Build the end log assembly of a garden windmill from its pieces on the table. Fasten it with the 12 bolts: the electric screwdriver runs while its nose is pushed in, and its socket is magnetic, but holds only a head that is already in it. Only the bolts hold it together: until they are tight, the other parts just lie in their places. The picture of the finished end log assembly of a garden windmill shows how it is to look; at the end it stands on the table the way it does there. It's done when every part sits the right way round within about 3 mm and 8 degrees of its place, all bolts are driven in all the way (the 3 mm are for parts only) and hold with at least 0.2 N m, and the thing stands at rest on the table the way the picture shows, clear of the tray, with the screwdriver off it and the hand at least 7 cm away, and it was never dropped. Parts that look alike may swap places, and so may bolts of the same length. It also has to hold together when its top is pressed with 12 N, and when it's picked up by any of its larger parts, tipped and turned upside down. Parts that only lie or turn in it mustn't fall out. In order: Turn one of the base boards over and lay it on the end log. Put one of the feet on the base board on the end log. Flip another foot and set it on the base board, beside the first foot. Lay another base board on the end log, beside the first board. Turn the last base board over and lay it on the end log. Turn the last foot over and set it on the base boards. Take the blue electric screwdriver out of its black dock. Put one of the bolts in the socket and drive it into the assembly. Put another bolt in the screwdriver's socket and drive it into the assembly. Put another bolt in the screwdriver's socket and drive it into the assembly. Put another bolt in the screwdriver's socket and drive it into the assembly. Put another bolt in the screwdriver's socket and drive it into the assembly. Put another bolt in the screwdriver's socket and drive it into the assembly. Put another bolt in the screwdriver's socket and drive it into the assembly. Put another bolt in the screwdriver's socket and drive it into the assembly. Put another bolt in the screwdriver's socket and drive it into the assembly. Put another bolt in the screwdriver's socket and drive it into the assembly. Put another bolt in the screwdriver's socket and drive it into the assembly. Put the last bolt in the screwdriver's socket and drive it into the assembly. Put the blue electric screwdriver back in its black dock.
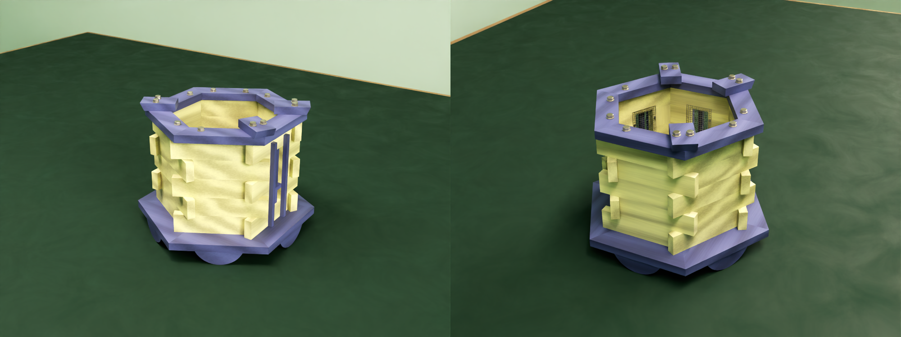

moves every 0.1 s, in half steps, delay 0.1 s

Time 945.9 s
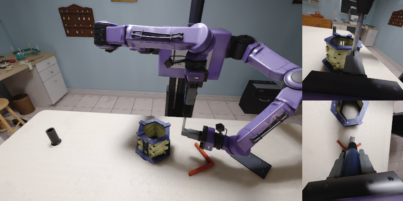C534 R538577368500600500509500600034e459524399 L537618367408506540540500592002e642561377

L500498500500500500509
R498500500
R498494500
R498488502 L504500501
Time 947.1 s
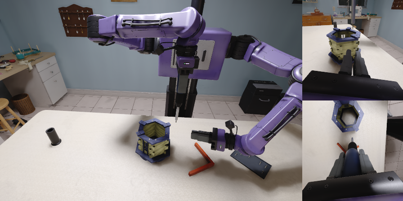C534 R528567375500600500509500600034e451520405 L549621364410519538542520588011e649556379

R422526563 L592538492416518481500
R431540556 L594542494416524479500
R447546543 L594544494418528477500e547458534
R463542531 L594544492419534476503
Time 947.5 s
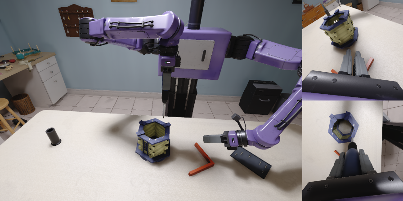C534 R515572385501600499509501600034e439523416 L564627363417546531554553565011e658548384

R481532517 L595540488423538474500
R491522507 L595538486425542472496
L595534486428546469500
L597534488432550467500
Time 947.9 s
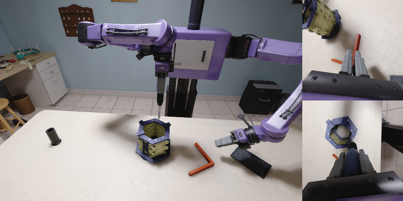C534 R512577387500600500508500600034e434527421 L580633362431569522572565525009e665541390

L597532490435554464500e513456518
R500498502 L600534493439556462500
L600536493443558461500
L600536491447560460500
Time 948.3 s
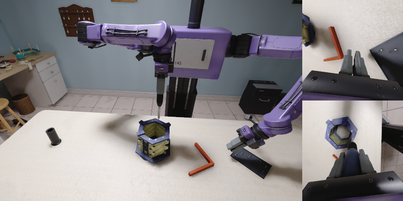C534 R511578388500600500509500600034e434527421 L595638361451587510584550479009e668534393

L598534493454562457500
L596530492458562455500
L586528493466556458500
L574522493471548463500
